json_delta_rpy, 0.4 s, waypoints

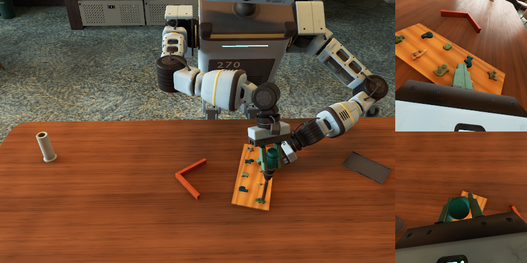R 633 31 186, 40 11 -91, 26 -97 0, 33. L 446 47 22, 15 -85 -50, -98 -17 -1, 0. Base. Camera 1349 -199 893, -78 1 -63, 2 100 0

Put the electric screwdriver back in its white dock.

{"right": {"position": {"x": -3.4, "y": -15.2, "z": 40.8}, "rotation": {"roll": 0.0, "pitch": 0.6, "yaw": -0.9}, "grip": 0.00}, "left": {"position": {"x": -1.9, "y": 3.0, "z": -9.7}, "rotation": {"roll": 1.7, "pitch": 0.9, "yaw": 0.0}}, "base": {"forward": -0.1, "left": 0.1, "turn_left": 0.0}}
